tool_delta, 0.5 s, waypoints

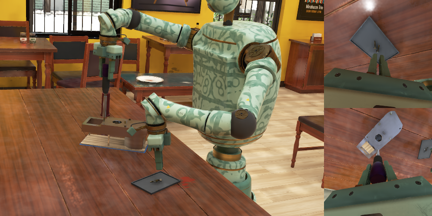R -188 366 1612, -1 100 -1, 81 0 -59, 35. L 41 600 1324, 16 99 -2, 14 -1 99, 8. Base. Camera 1423, 2 29 96, 100 -8 0

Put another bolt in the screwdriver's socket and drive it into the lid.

R500500507500500500490 L500500500500500500501
